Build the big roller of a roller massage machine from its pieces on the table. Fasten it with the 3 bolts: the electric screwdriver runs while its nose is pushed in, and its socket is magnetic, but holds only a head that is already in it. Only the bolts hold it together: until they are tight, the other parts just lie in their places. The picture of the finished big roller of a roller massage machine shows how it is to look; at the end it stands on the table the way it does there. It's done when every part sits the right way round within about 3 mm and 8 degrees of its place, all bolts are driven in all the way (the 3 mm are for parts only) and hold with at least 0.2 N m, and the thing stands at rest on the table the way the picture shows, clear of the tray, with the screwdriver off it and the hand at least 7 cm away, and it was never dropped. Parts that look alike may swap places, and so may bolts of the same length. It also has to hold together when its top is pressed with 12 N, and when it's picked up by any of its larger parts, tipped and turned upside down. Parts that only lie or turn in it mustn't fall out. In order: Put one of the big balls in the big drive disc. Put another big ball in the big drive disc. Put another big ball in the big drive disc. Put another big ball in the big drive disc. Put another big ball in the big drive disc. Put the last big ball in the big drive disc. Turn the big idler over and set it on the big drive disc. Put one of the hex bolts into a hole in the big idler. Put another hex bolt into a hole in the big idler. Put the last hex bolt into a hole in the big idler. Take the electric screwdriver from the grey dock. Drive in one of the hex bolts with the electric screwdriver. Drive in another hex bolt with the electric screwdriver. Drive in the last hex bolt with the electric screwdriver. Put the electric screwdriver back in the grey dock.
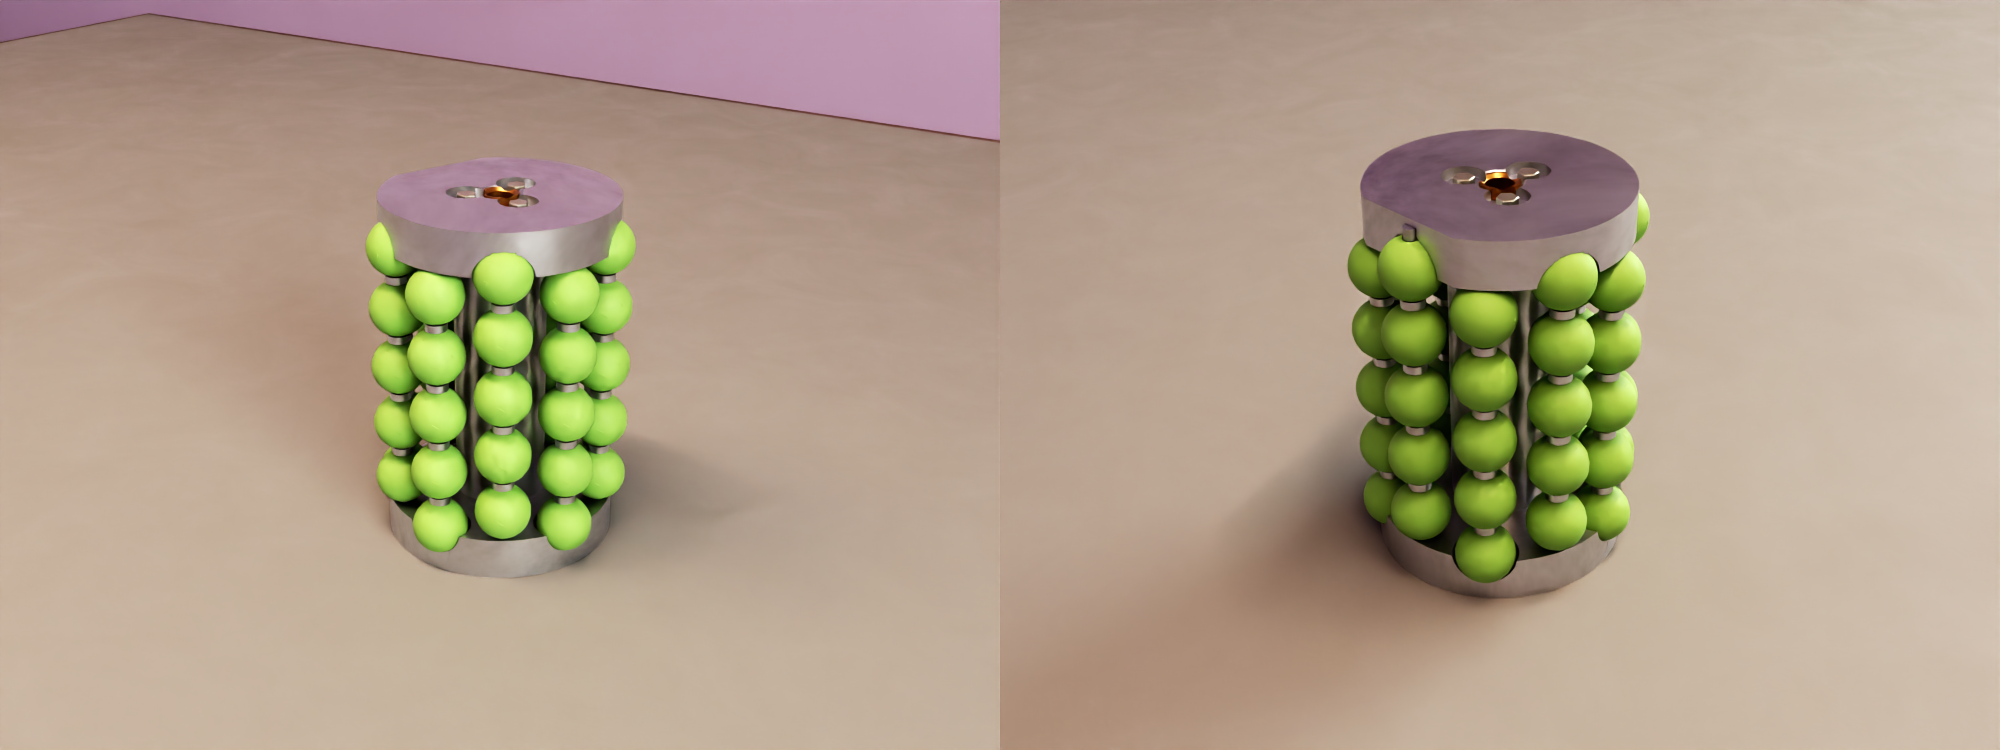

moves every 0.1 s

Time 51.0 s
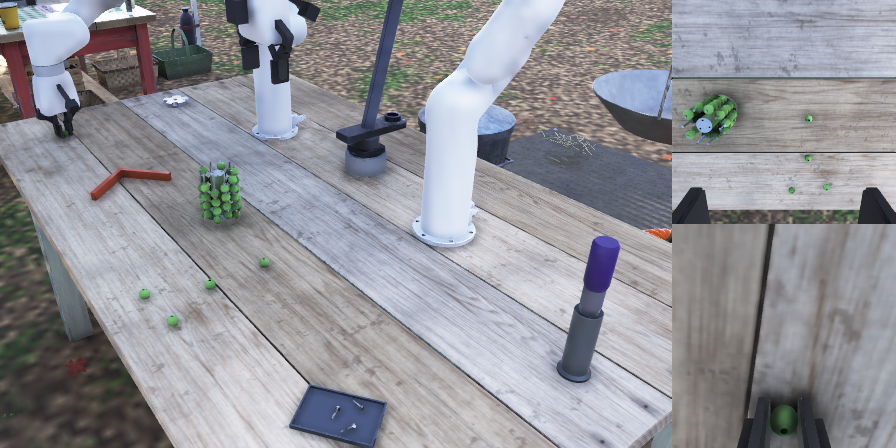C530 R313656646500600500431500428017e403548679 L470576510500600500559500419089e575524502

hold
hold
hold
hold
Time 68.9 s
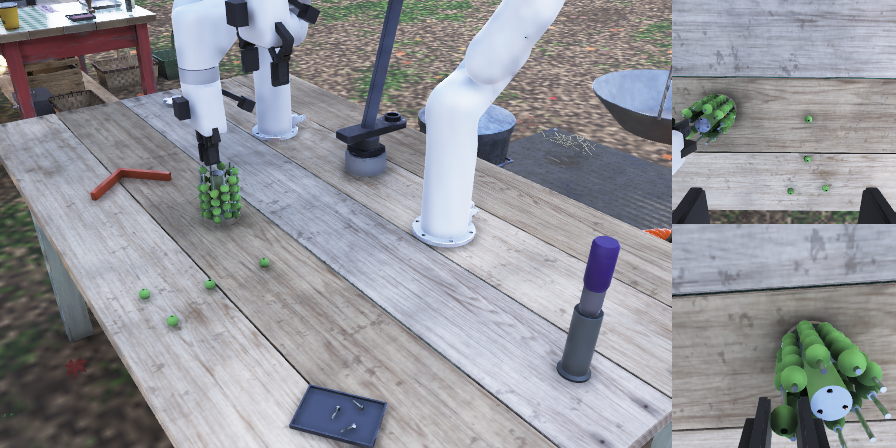C530 R434628542500600500554500416016e464522633 L469578509500600500560500420089e575524502

R500502499 L498536489500491500500
R500503499500500500515 L498545486500489500460
R500502499500500500505 L499551484500488500460
L498550483500488501460
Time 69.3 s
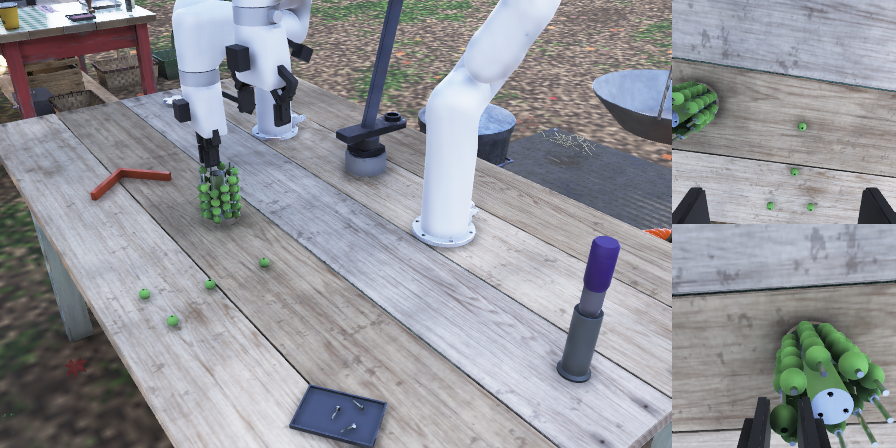C530 R434629542500600501554500416021e465522632 L468596504501600500572500430089e574523504

L498551484500488501500
L497550483500488501460
L498550484500488501460
R500495500 L499551483500487501465
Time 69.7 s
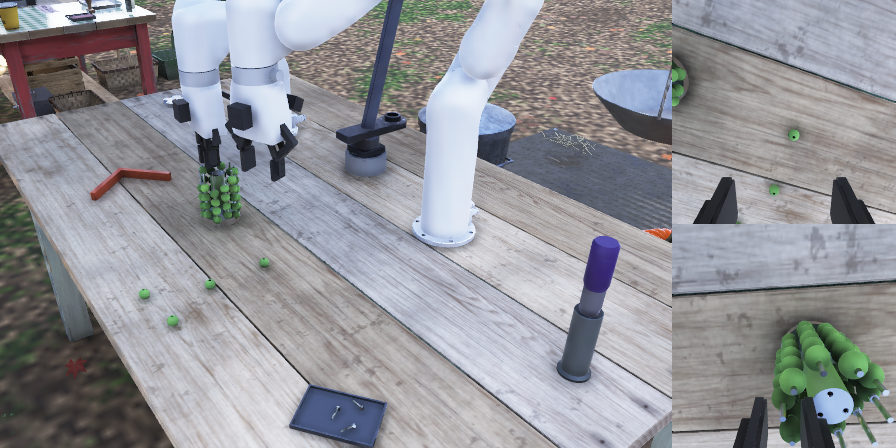C530 R434629541500600500554500416021e465522632 L467617497501600501583500444056e567521507

R500486500 L499551484499487501500
R500473500500503500540 L498551484499487501500
R501461500500509500540 L496549487500488501500
R500453502500516500540 L496545488500489501500
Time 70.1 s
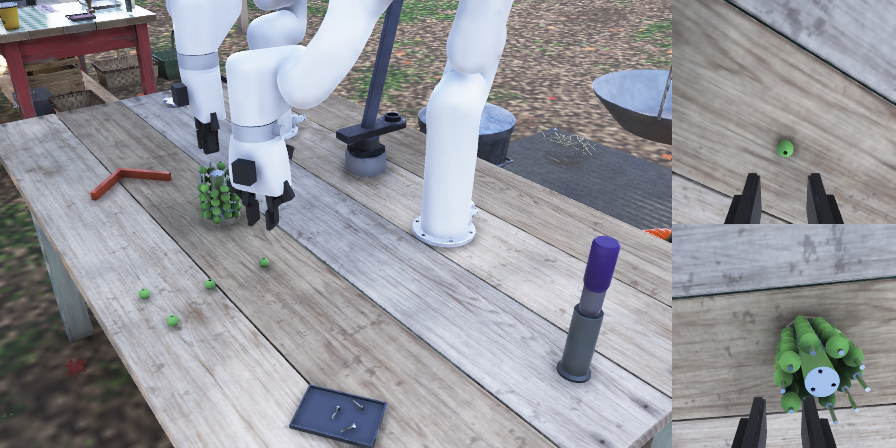C530 R434618541500600500549499413027e455520639 L467639490501600501592499461030e550519512

R497457509501519500540 L498534493499493502500
R495464516501520500540 L500523496499496501500
R490475526502520500540 L500511499
R487483535501520500500
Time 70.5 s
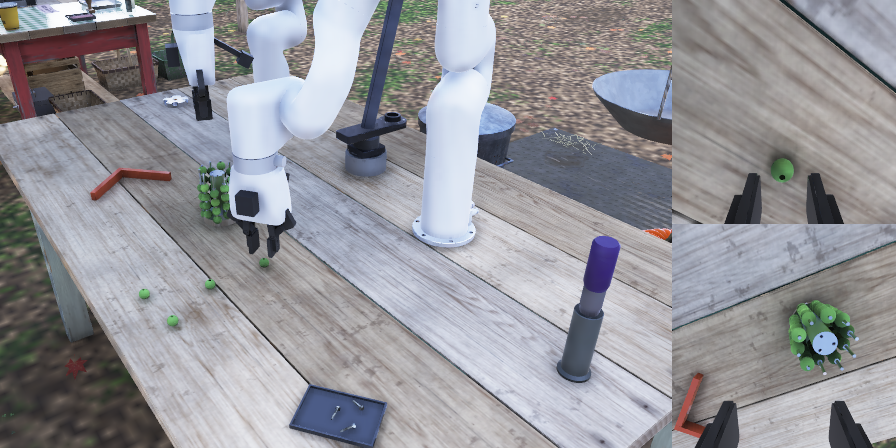C530 R432603548500600500523500403063e438521653 L466649489501600500595499467030e539520516

R484491543501520500500e472512545 L500500500500500501500
R483497547501519500500
R482499550501519500500
R482499552501520500500
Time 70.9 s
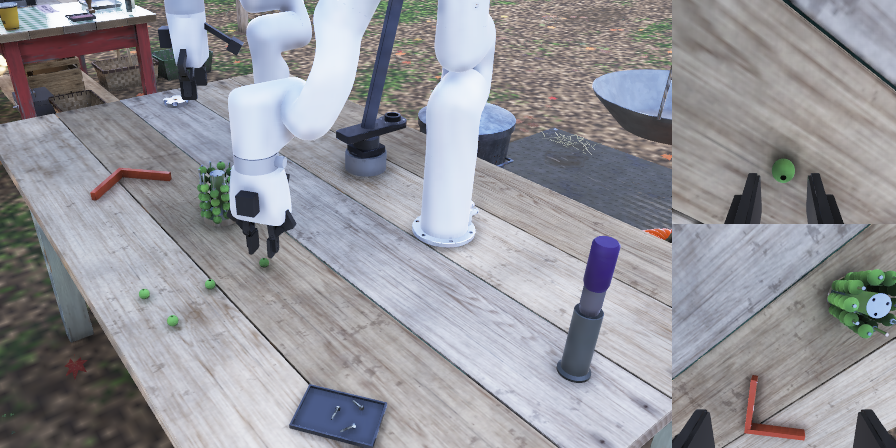C530 R425601567500600499494499400085e428527673 L466649489500600500595500467030e540520516

R483500552501520500500e500521550
R483501551501519500500
R483501552501520500500
R483500552501520500500e518525543
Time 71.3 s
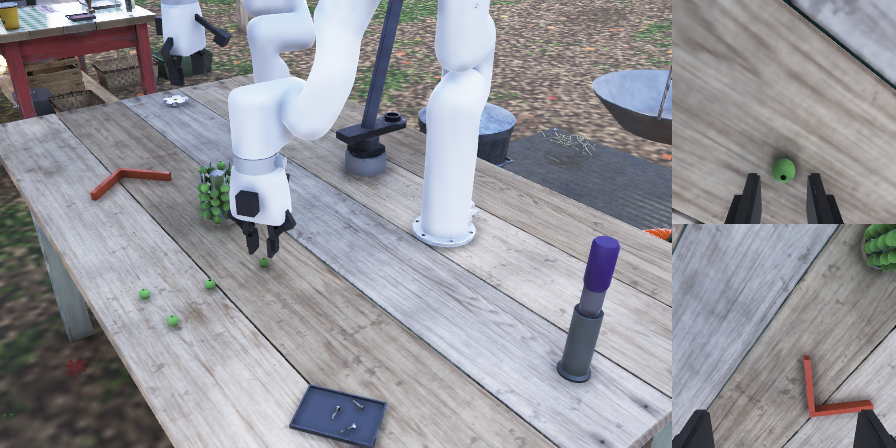C530 R417601588500600499466499406085e431537695 L466649489500600500595500467030e540520516

R482501552502520500500
R482501550502519499500
R483501551501519500500e531526532
R482500553501520500500
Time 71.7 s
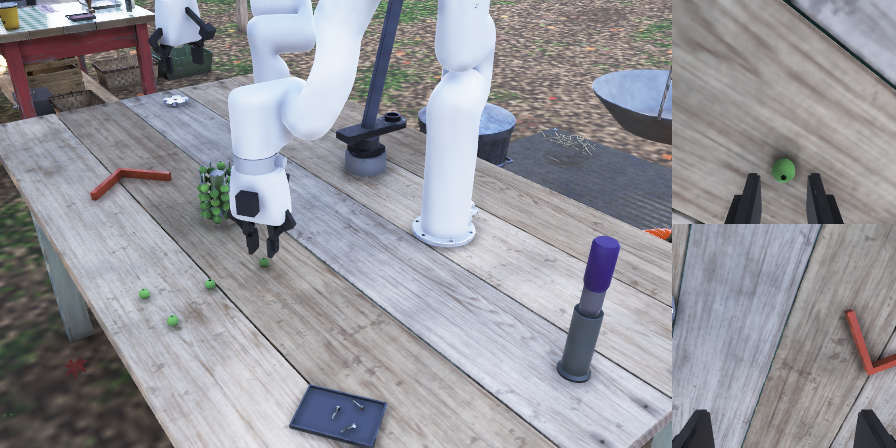C530 R409601610500600499440499420085e442548711 L466649489500600500595500467030e540520516

R483500552501519500500
R481500554501519500500e537525519
R482501552501518500500
R482501553501518500500
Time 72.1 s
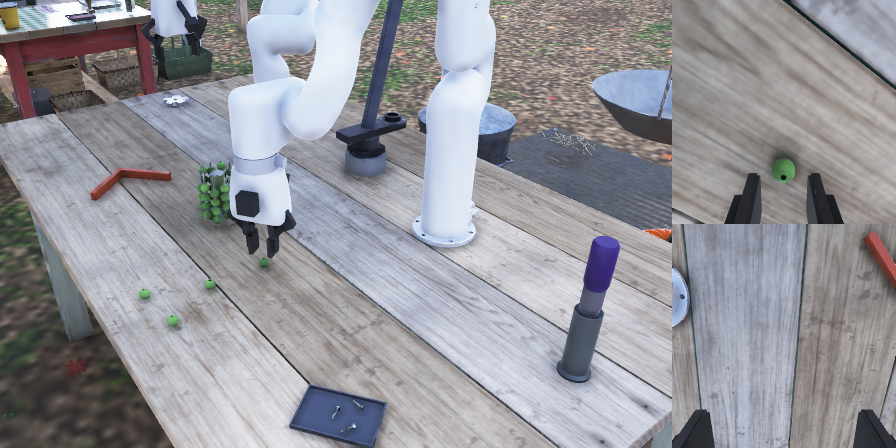C530 R401601632500600499420499439085e458560720 L466649489500600500595500467030e540520516

R481500552501517500500
R480500552501517500500e528511501
R481500554501518500500
R482500552501517500500
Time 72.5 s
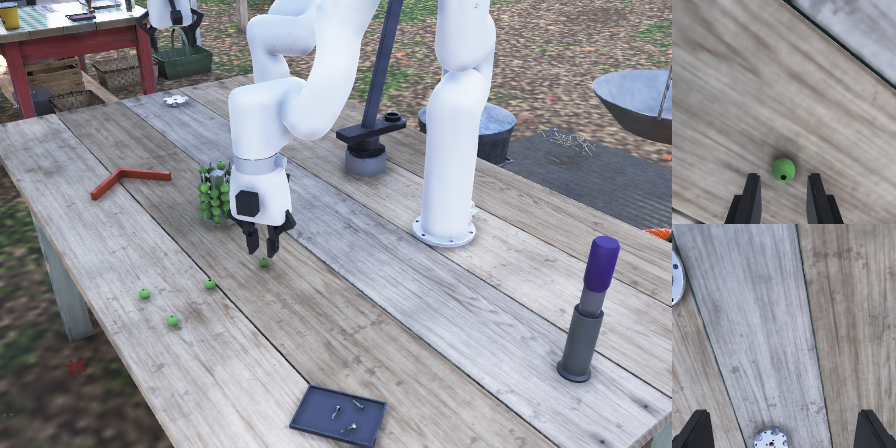C530 R393601654500600499408500462085e471565721 L466649489500600500595500467030e540520516

R482499551501516500500e517503497
R481499552501517500500
R481499550501517500500
R480499551501517500500e505496497
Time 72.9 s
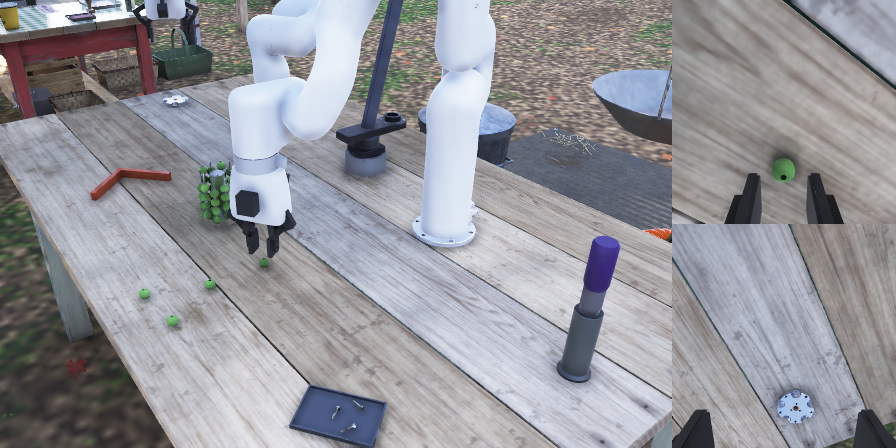C530 R385601676500600499401500485085e478565719 L466649489500600500595500467030e540520516

R480500551501516500500
R480502551500517500500
R481503551500517501500e498495498
R484509548501518501500
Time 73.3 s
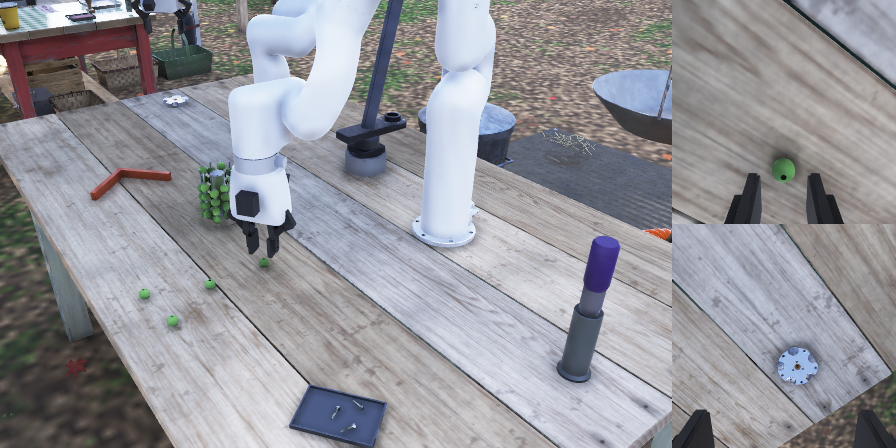C530 R377602698501600499401501510085e478563718 L466649489500600500595500467030e540520516

R486519540501519500500
R489531531501519500500e499505502
R494543519501519500500
R497550509501518501500
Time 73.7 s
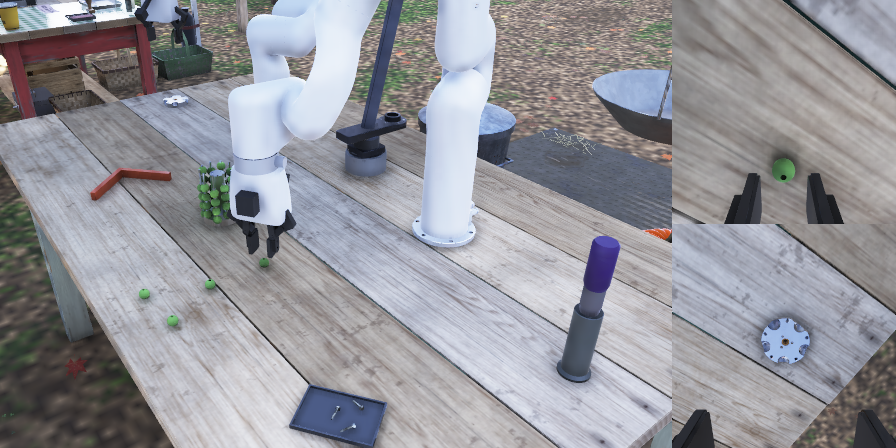C530 R373614712501600499408501538085e477564719 L466649489500600500595500467030e540520516

R499553502501517501500e506514504
R501555500500516501500
R502557498500516501500
R501549497500514501500e503514504
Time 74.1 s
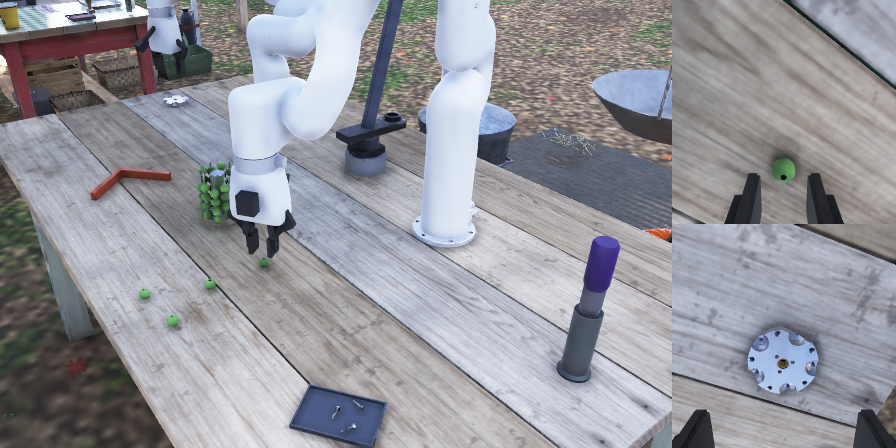C530 R373636713501600500420501560085e479569720 L466649489500600500595500467030e540520516

R501539497500510501500
R499525498500506501500
R499511498
hold
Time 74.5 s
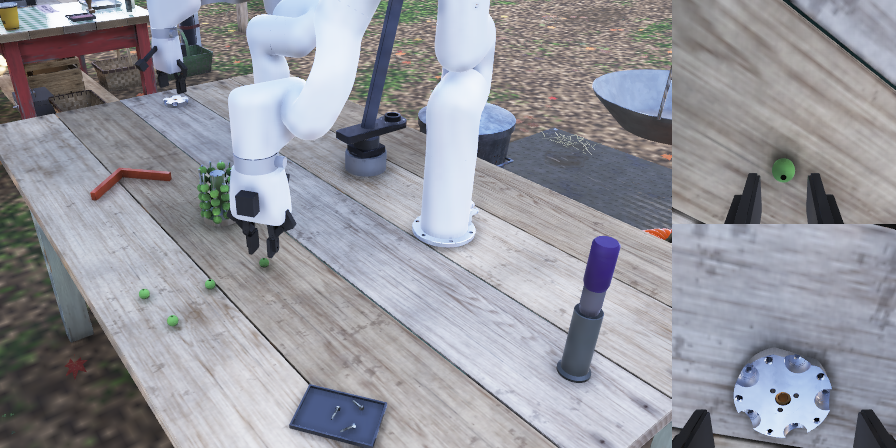C530 R373648713501600499426501568085e478573721 L466649489500600500595500467030e540520516

R500500499
hold
hold
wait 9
L500501500
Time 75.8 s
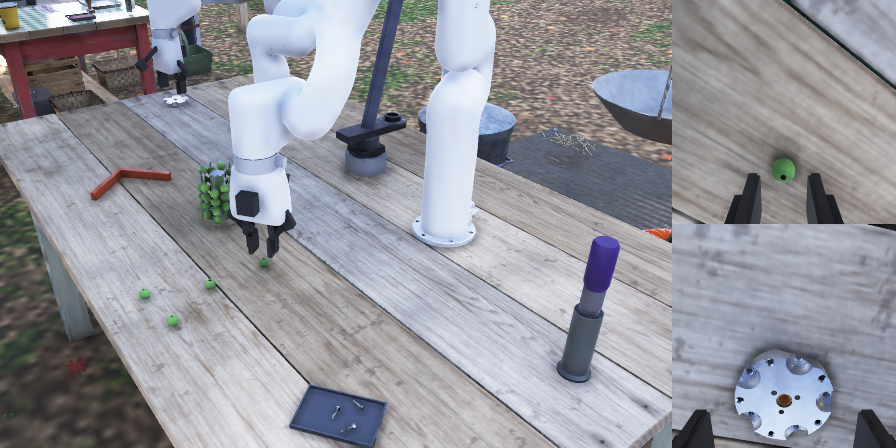C530 R373648713500600500426500567085e478573721 L466649489500600500595500467030e540520516

L499506500
L499512499
L500516499
L500516499
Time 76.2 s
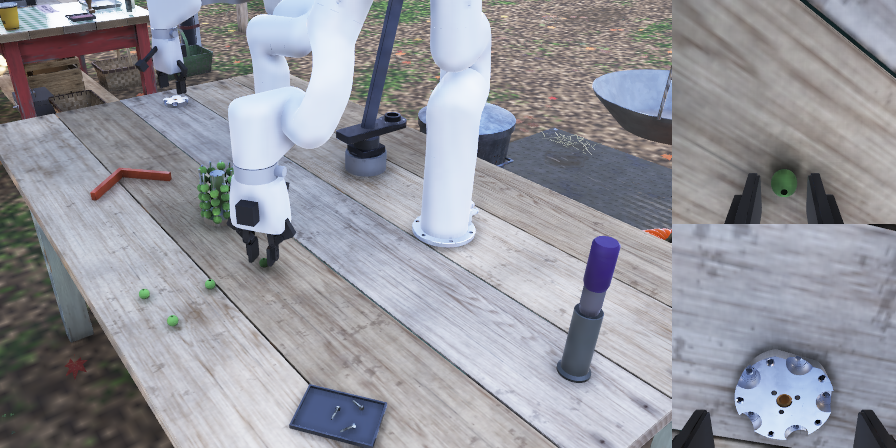C530 R373648713500600500426500568085e478573721 L466654488500600500595500468030e535521518

L500510501
L500504500
hold
L501500500500500500479
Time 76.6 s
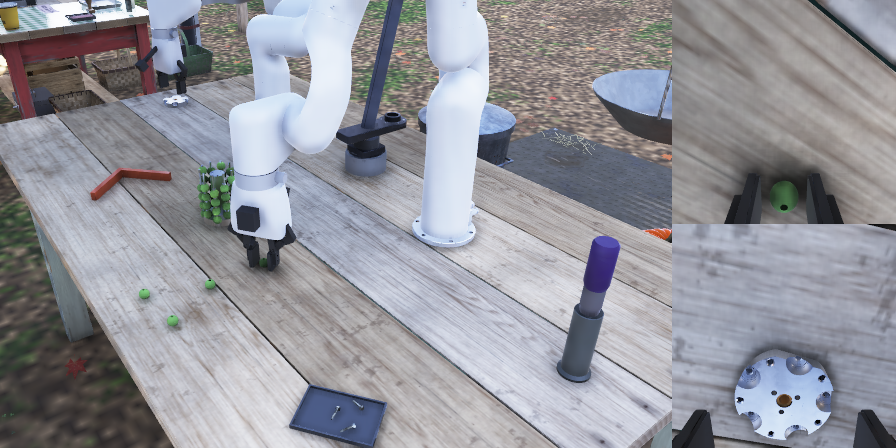C530 R373648713500600500426500567085e478573721 L466656488500600500595500467030e532522519

L500499500
hold
hold
hold
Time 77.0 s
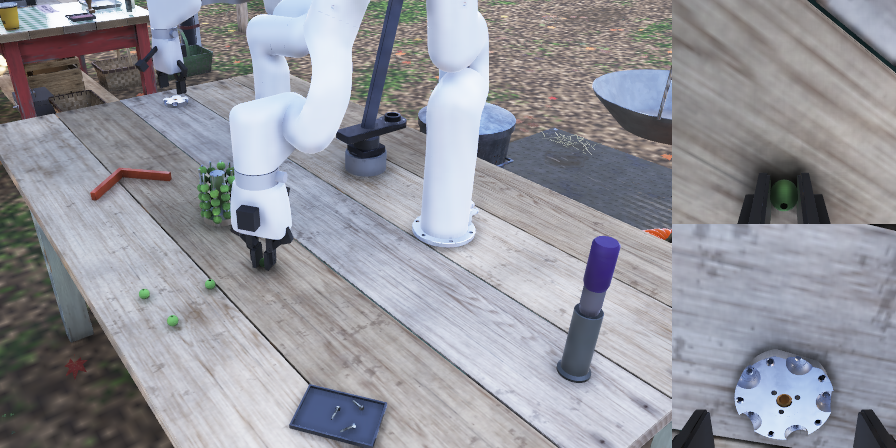C530 R373648713500600500426500568085e478573721 L466656488500600500595500467017e532522519

hold
hold
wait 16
L500496500
L499486500500499500500
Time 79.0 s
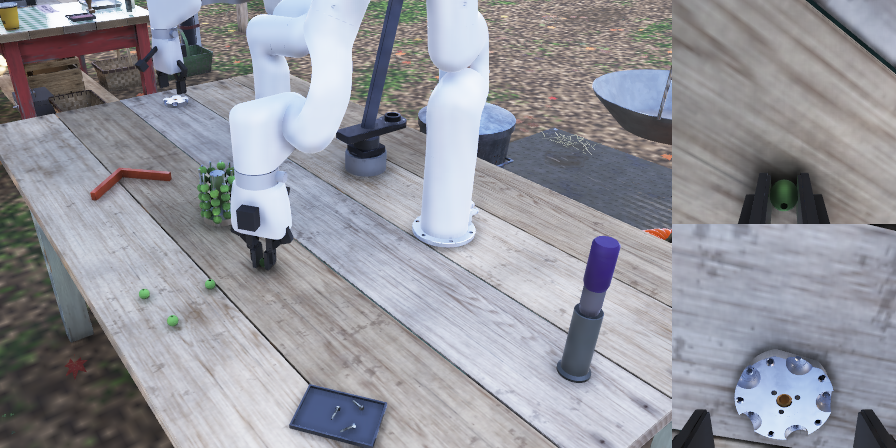C530 R373648713500600500426500567085e478573721 L466655488500600500595500468016e533522519

L499472500500497500500
L499458501500494500500
L499449502500491499500
L498445503500489499500e546499482
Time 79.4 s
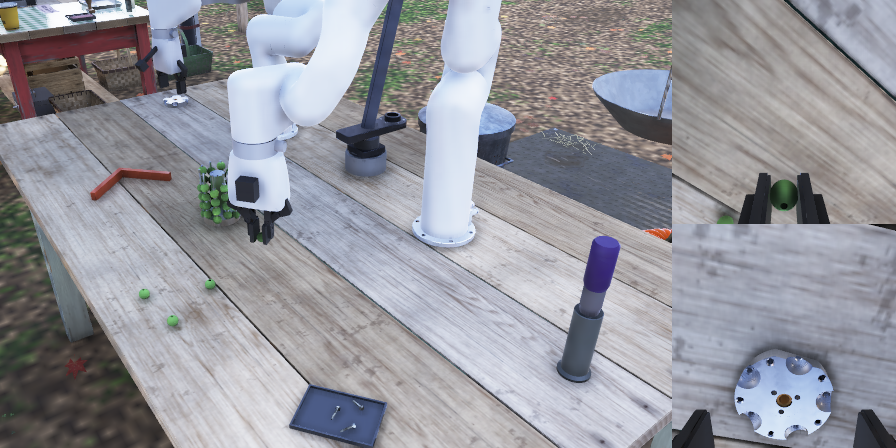C530 R373648713500600500426501568085e478573721 L465639489499600500597501475016e549519512

L493451510501488499500
L483459521500487499500
L475471533500488498500
L469483540500489499500
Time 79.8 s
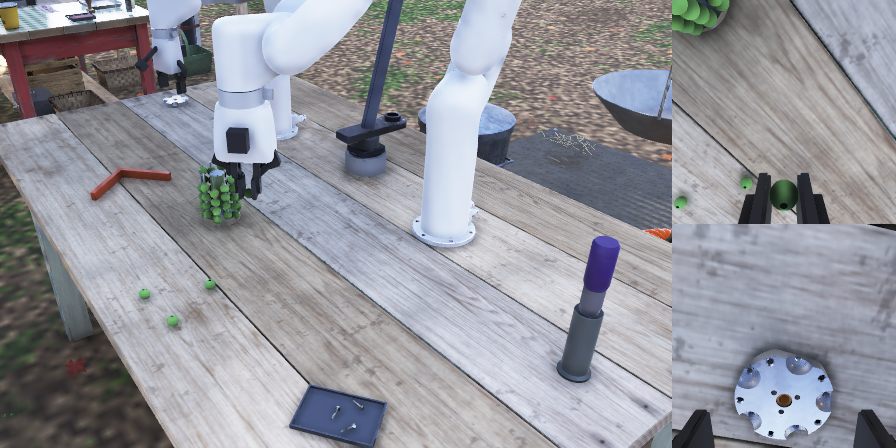C530 R373648713500600500426500568085e478573721 L459622497499600500600501493016e556519511

L467493541500489499500
L465497544500490500500
L465499543500490501500
L465500543501490501500
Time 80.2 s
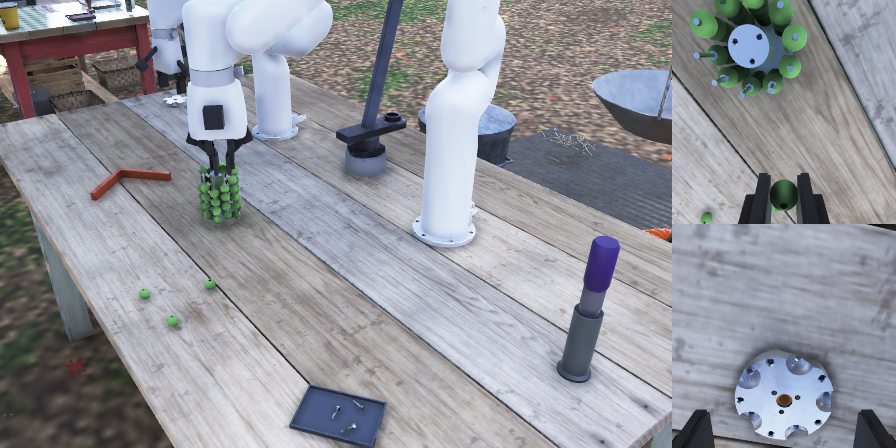C530 R373648713500600500426500568085e478573721 L445620515500600499600500509016e544519518

L464500542501490501500
L468504538500490500500
L475509532500492500500
L487515518500495500500
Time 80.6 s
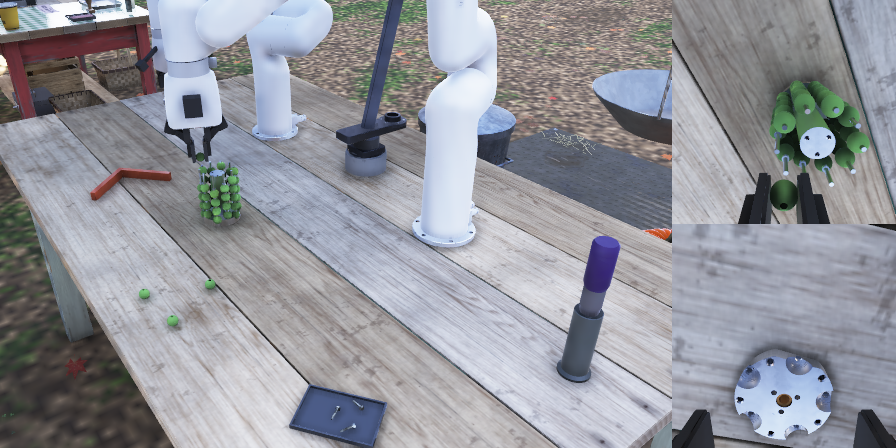C530 R373648713500600500426500568085e478573721 L432622531501600500597499523016e531522526

L495513503500497501500
L500508498
hold
hold
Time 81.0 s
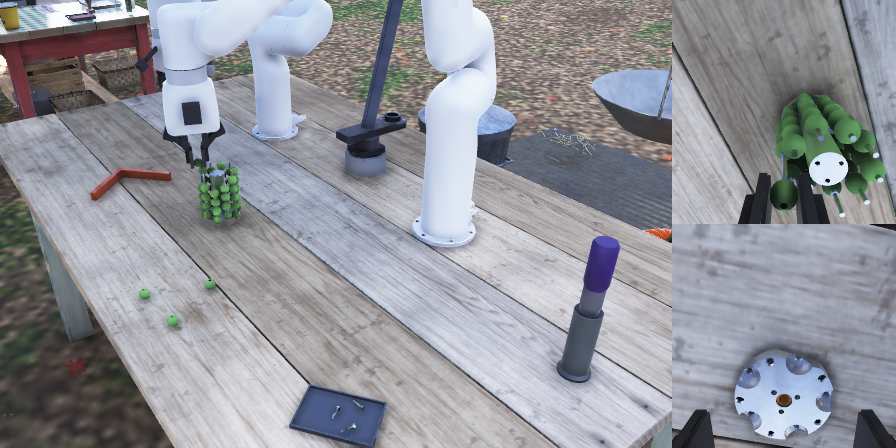C530 R373648713500600500426500568085e478573721 L430625532500600500597500525016e529523527

L500500500
L500500500
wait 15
L500501500
L500502501
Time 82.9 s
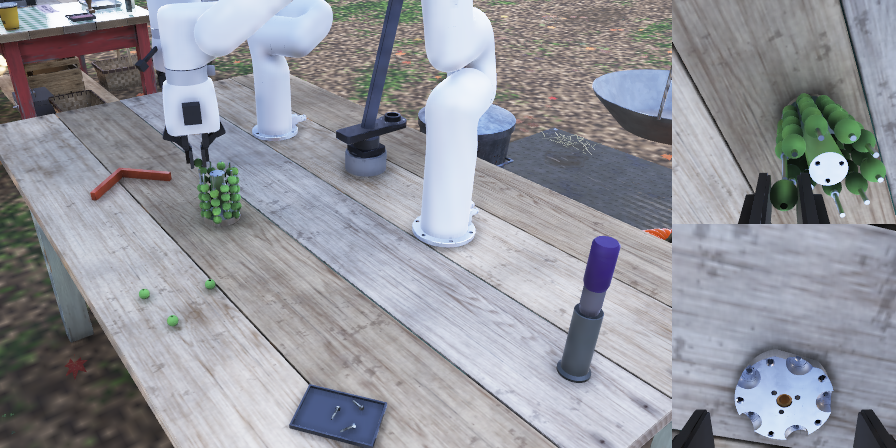C530 R373648713500600500426500567085e478573721 L430625532500600500597500525016e529523527

L500503501
L500502500
hold
L500501499
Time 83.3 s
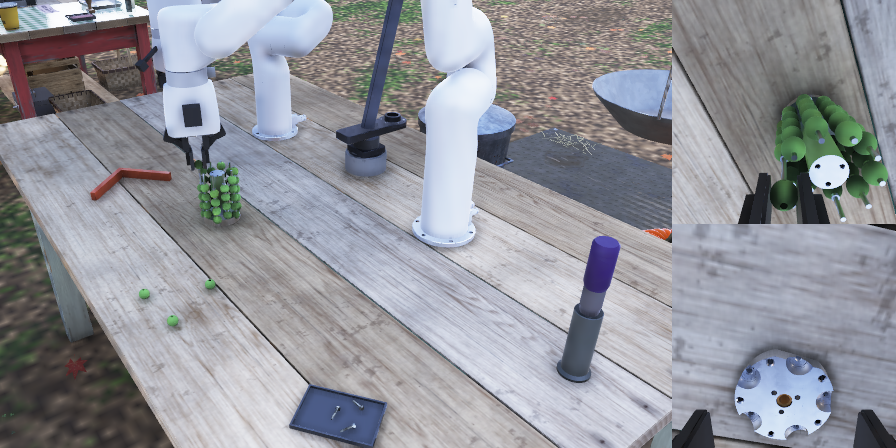C530 R373648713500600500426500568085e478573721 L430626532500600500597500525016e528523528

L500501500
hold
L500501500
hold
L500501501
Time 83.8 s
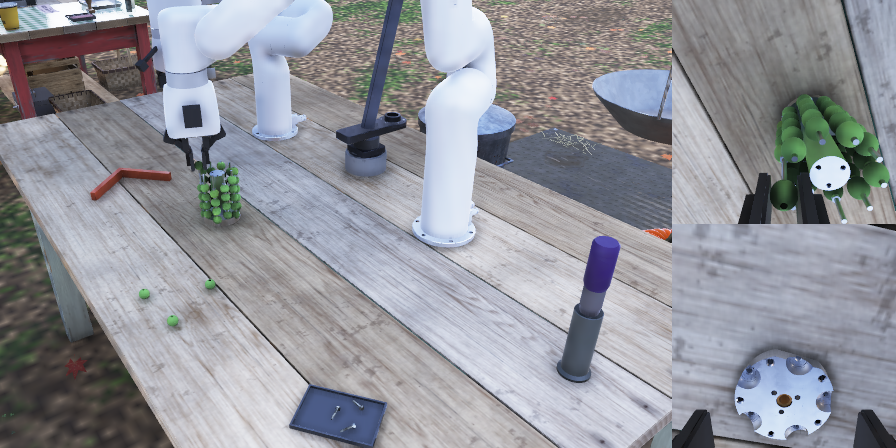C530 R373648713500600500426500568085e478573721 L430627532500600500597500525016e528523528

hold
L500501500
L500501499
L501502499
L501503500
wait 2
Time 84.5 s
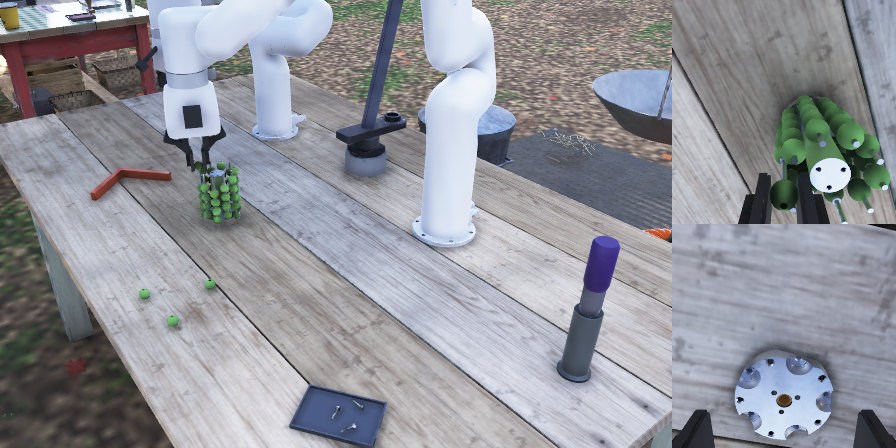C530 R373648713500600500426500568085e478573721 L430627532500600500597500525016e528523528

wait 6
L501502500
L501500499
L501499499
L501498499
hold
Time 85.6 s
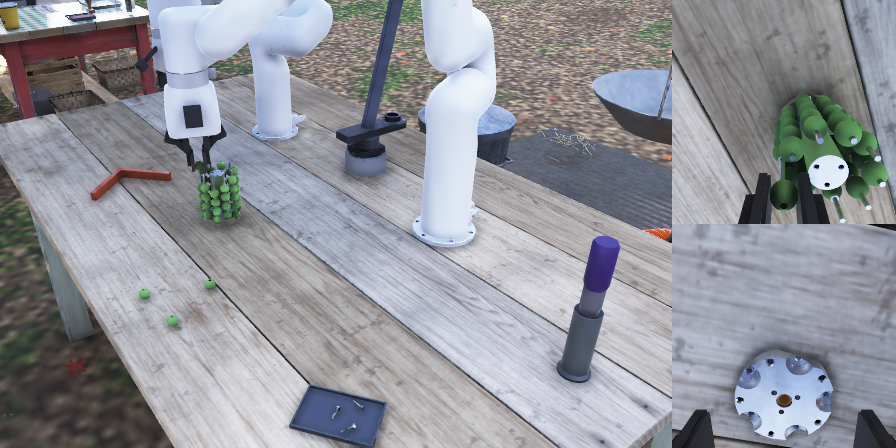C530 R373648713500600500426500568085e478573721 L431627532500600500597500525016e528523527

L500500501
hold
L500502500
hold
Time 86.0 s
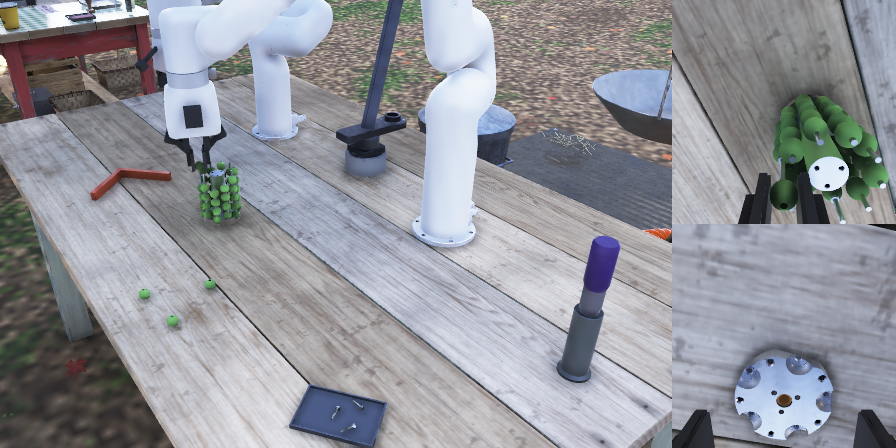C530 R373648713500600500426500568085e478573721 L431627532500600500597500525016e528523527

L500502500
L500502500
L500503500
hold
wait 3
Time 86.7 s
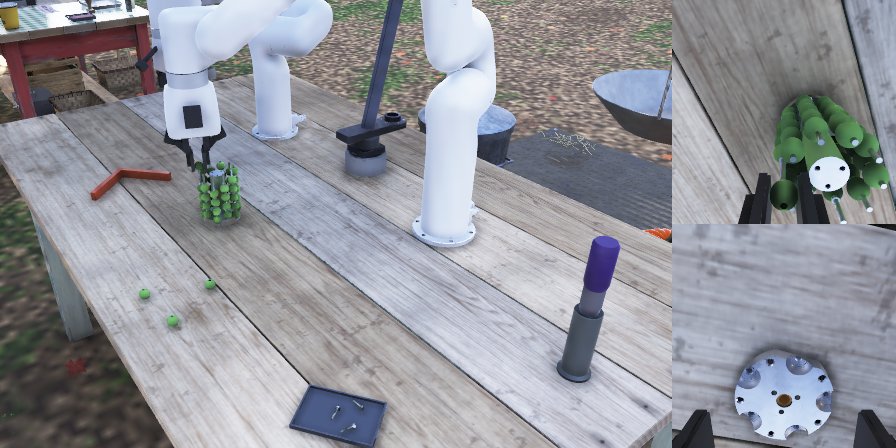C530 R373648713500600500426500568085e478573721 L431627532500600500597500525016e528523527

hold
hold
hold
L501498500
L500497500
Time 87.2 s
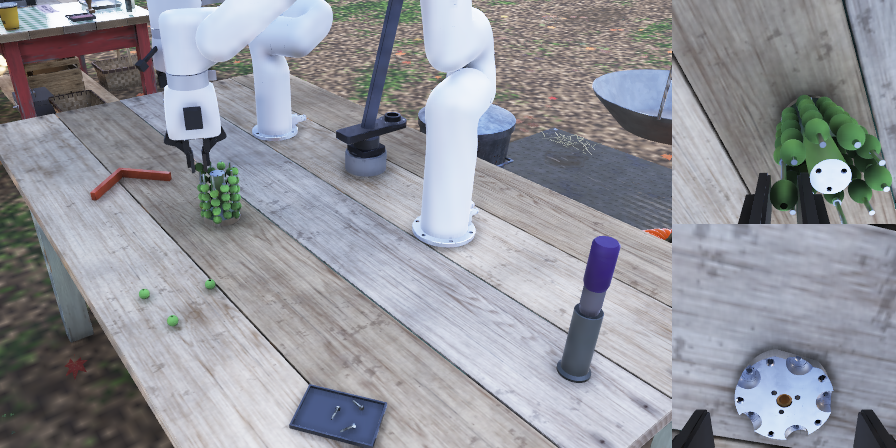C530 R373648713500600500426500568085e478573721 L431628532500600500597500525016e528523528

L500497500
hold
L500499500
hold
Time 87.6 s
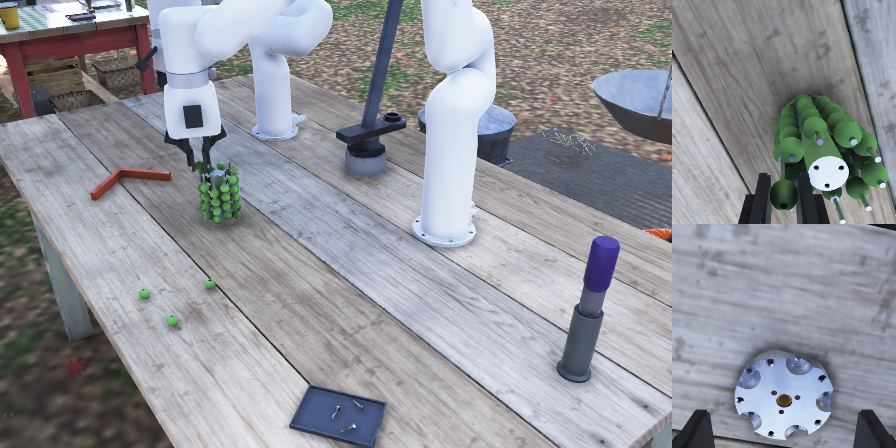C530 R373648713500600500426500568085e478573721 L431627532500600500597500525016e528523527

L499501500
hold
L500502500
hold
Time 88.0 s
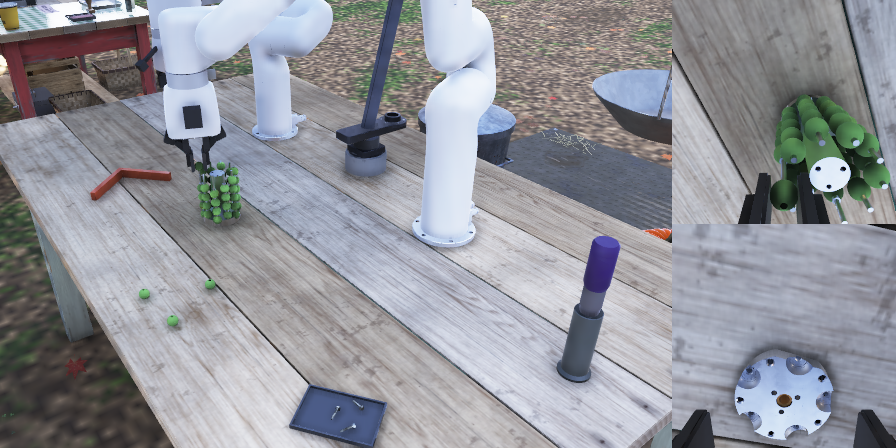C530 R373648713500600500426500568085e478573721 L431627532500600500597500525016e528523528

L500502500e500501504
L500502500
hold
hold
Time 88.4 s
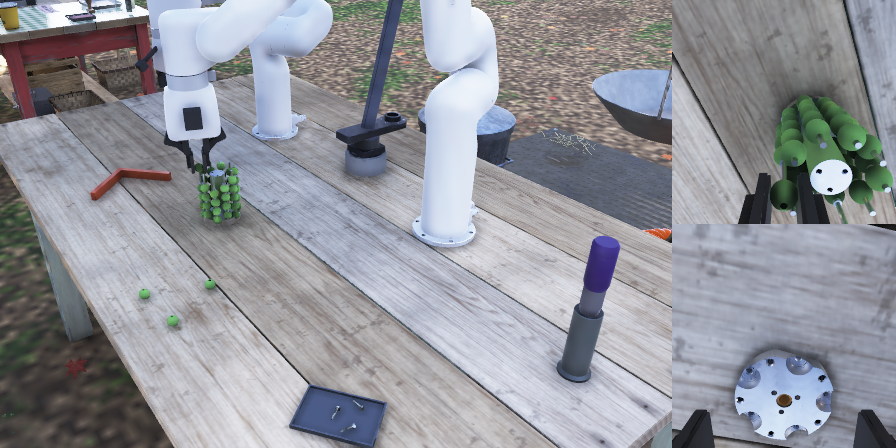C530 R373648713500600500426500568085e478573721 L431628532500600500597500525016e528524529

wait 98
L500501501
L500502500
L500503500500500500515
L500502500500500500505
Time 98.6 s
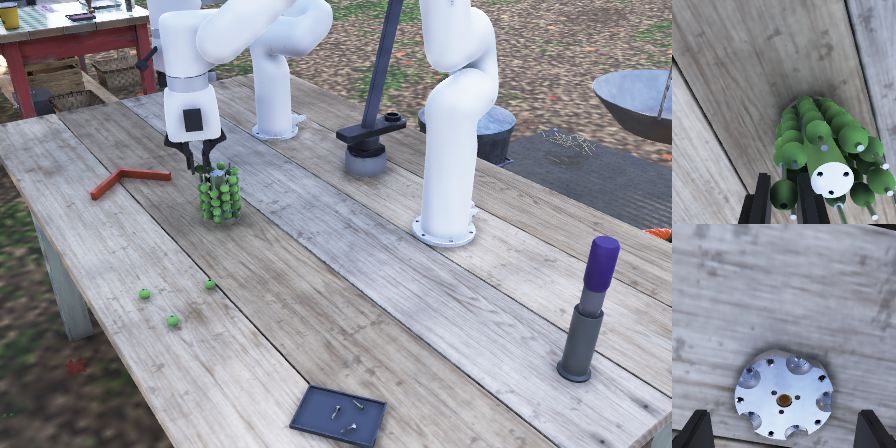C530 R373648713500600500426500568085e478573721 L431629532500600500597500525020e527524529

hold
hold
hold
hold
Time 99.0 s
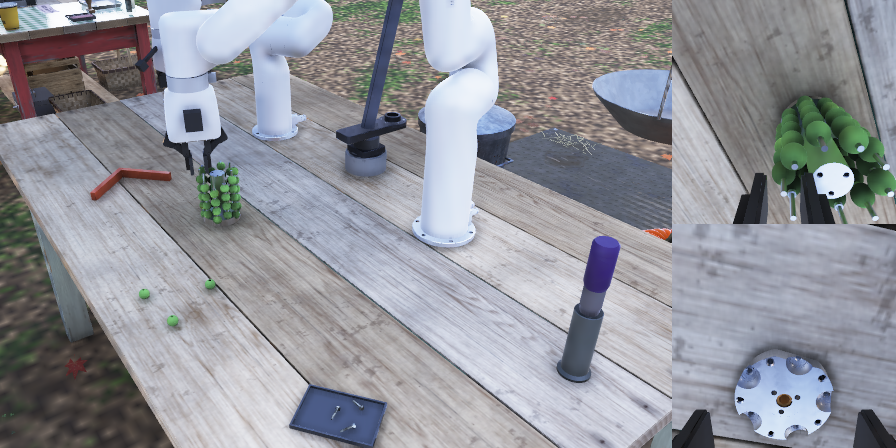C530 R373648713500600500426500568085e478573721 L431629532500600500597500525022e527524529

L500498500
L500491500
L501482498500499500508
L503478488500495500500
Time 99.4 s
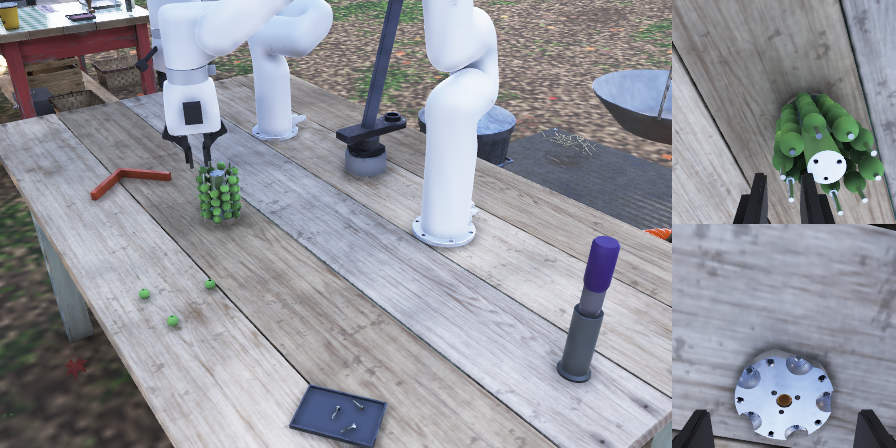C530 R373648713500600500426500567085e478573721 L431624532500600500596500526022e529523528

L507480476500491500500
L510492462500488500500
L511503455500488500500
L511512451500488499500
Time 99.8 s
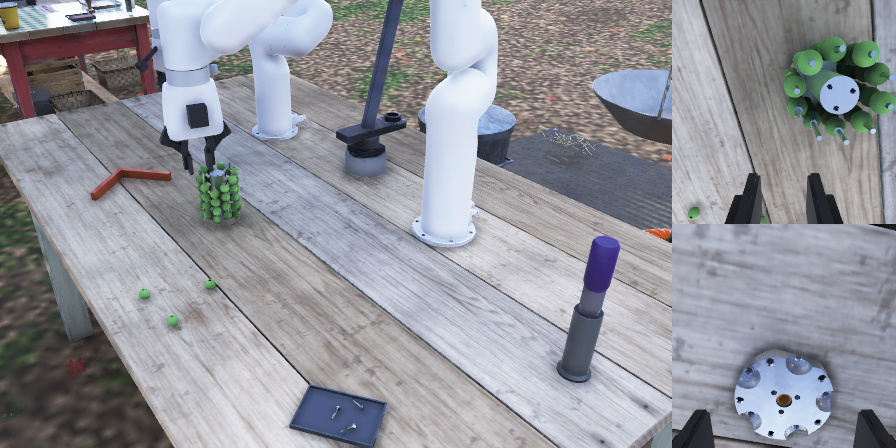C530 R373648713500600500426500568085e478573721 L435622515500600499591500543030e534521523

L509512452501489500500
L510513453500489500500
L511512452500489500500
L511511453500489500500
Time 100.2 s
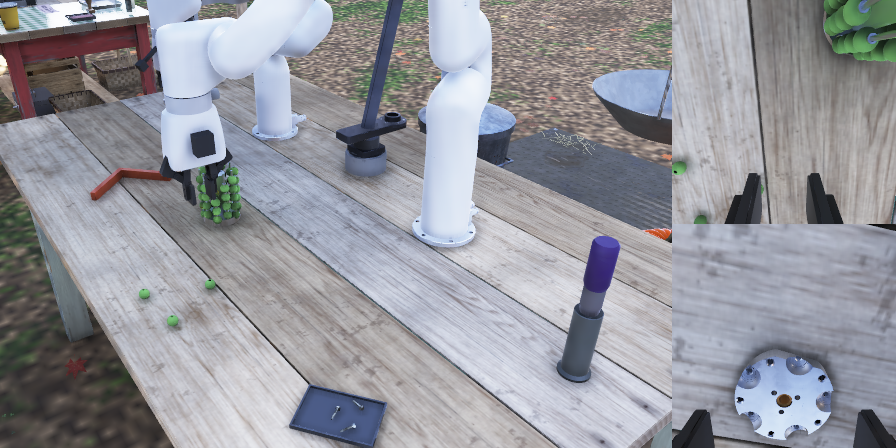C530 R373648713500600500426500568085e478573721 L439627495500600500582500557030e533521520

L512513450500488500500
L511517453500488500500
L510522457500488500500e481507501
L507532468500488500500
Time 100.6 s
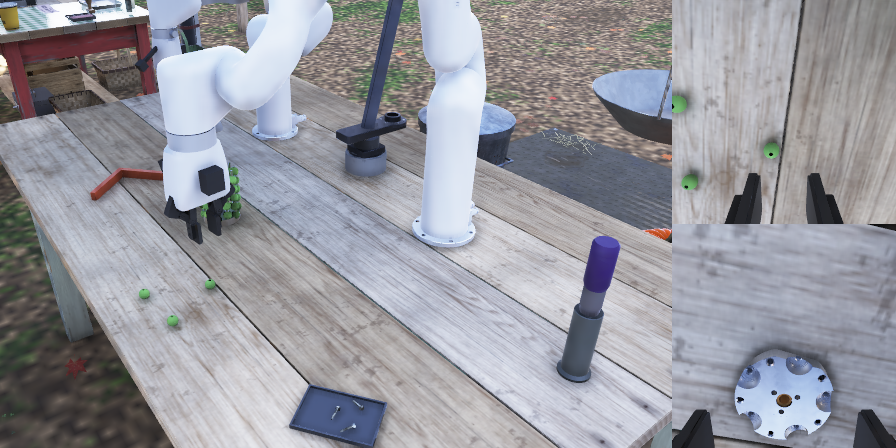C530 R373648713500600500426500568085e478573721 L444635475500600501571499571030e527523519

L503538481499489501500
L501535494499492500500
L500526499499495500500
L499514501500498501500
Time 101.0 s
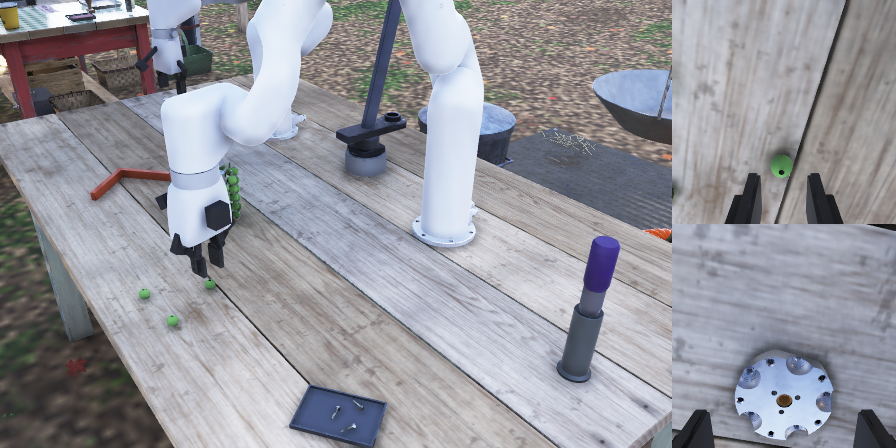C530 R373648712500600500426500567085e478573721 L444648472501600500563500578030e517528520

hold
hold
hold
hold
hold
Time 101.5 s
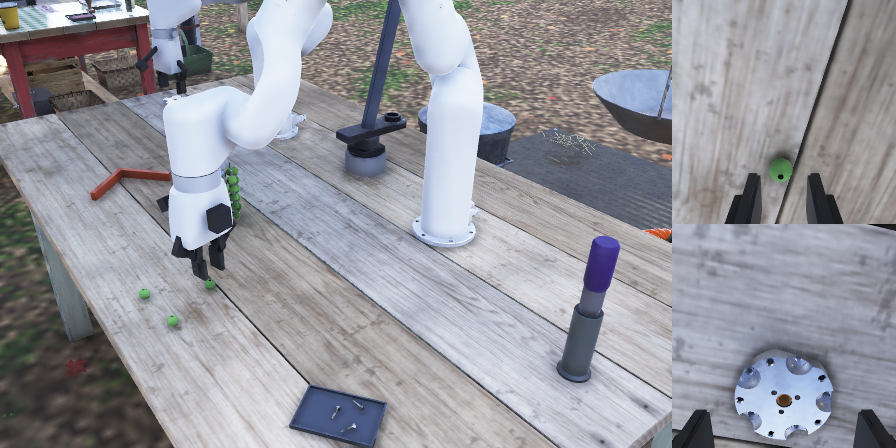C530 R373648713500600500426500568085e478573721 L444649472500600500563500578030e517528520

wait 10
L500504500
L500511499
L500516499
L500516499
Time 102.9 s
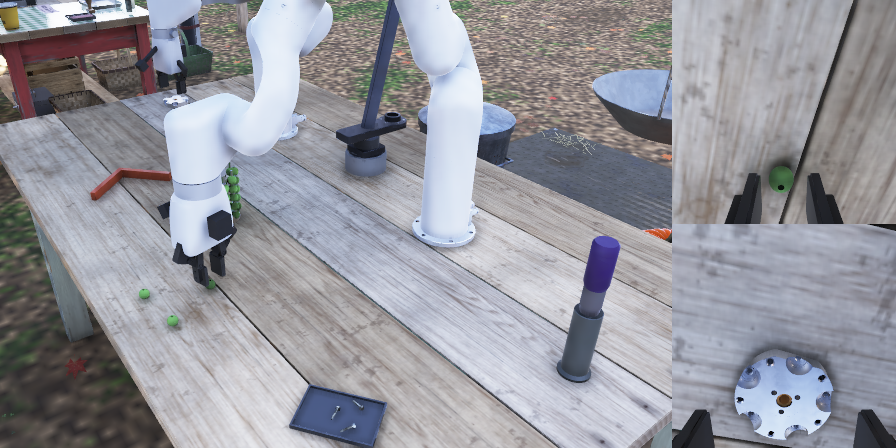C530 R373648713500600500426500568085e478573721 L444652472500600500563500578030e514530520

L500513500
hold
hold
hold
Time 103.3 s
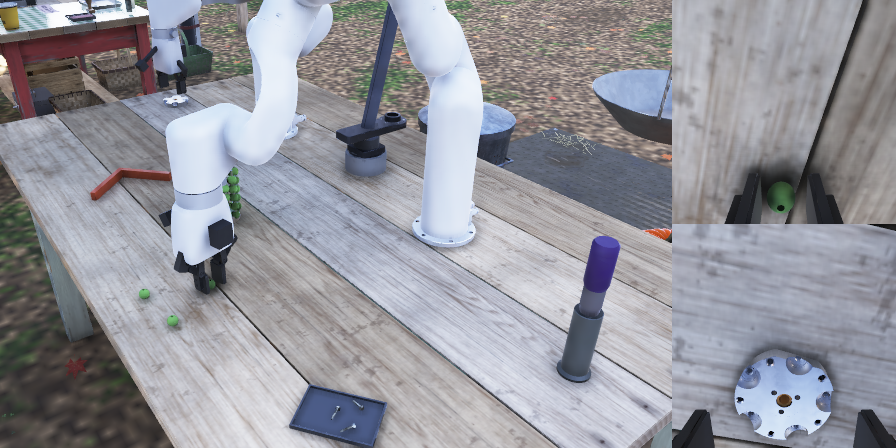C530 R373648713500600500426500567085e478573721 L444656472500600500563500578030e512531520

L501500500500500500479
hold
L500500500
hold
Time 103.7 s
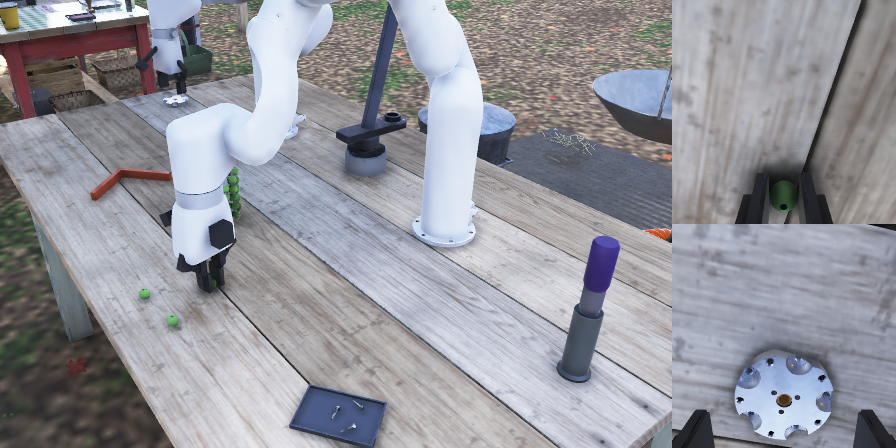C530 R373648713500600500426500568085e478573721 L444656472500600500563500578017e512531520

hold
hold
hold
hold
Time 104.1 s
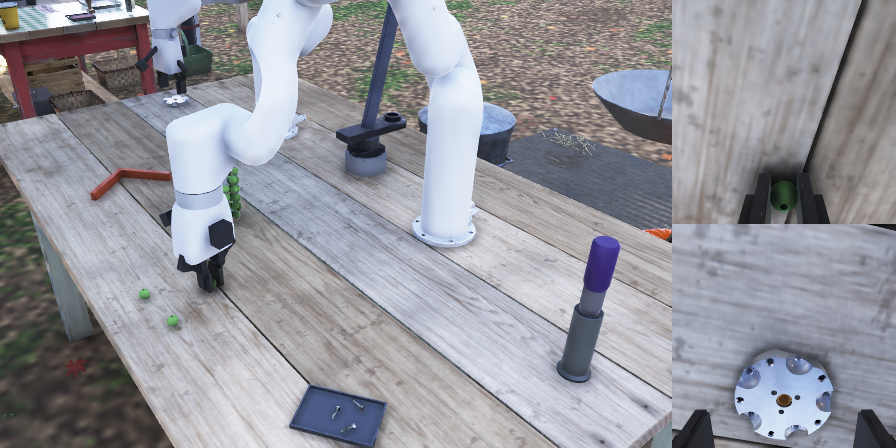C530 R373648713500600500426500568085e478573721 L444656472500600500563500578016e512531520

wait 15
L500498500
L500490499500499500500
L499480502500498500500
L497471512500493500500
